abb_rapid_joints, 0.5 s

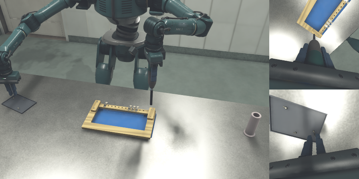R joints 47 51 -50 64 -115 83 -9, 509 -450 35, 0 0 -100, 24 -97 0, 11. L joints 80 45 -67 86 81 -105 -27, 520 269 259, 0 0 -100, -91 -40 0, 35. Torso joints 409. Base. Camera 1361 393 832, -77 -18 -61, -23 97 0
T_ROB_R: MoveAbsJ [46.9,50.5,-49.6,63.5,-115.1,82.6,-8.9], vmax, fine, tool0;
T_ROB_R: g_MoveTo 11.3;
T_ROB_L: MoveAbsJ [79.9,44.8,-66.9,86.2,81.3,-105.4,-27.4], vmax, fine, tool0;
T_ROB_L: g_MoveTo 35.4;
Set_torso [408.6];
Set_base [0.0,0.0,0.0];

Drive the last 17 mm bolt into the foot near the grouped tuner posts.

T_ROB_R: MoveAbsJ [46.5,50.2,-49.7,62.9,-115.3,81.7,-9.2], vmax, fine, tool0;
T_ROB_L: MoveAbsJ [80.0,44.7,-66.8,86.3,81.3,-105.5,-27.3], vmax, fine, tool0;
T_ROB_L: g_MoveTo 0.7;
Set_base [0.0,0.1,0.0];
